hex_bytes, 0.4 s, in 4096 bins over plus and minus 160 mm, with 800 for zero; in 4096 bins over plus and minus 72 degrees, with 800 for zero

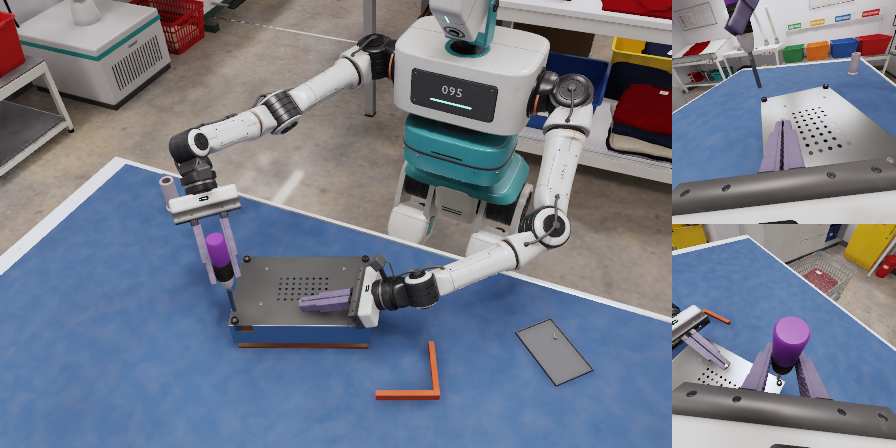R -256 848 737, 23 71 -67, -95 0 -32, 36. L -112 998 777, -92 35 16, 17 0 99, 2. Base. Camera 1111, -3 70 72, 100 5 0

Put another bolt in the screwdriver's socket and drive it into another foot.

8F847989480C8087FCFF37C388542286E8597E3FFF800800800
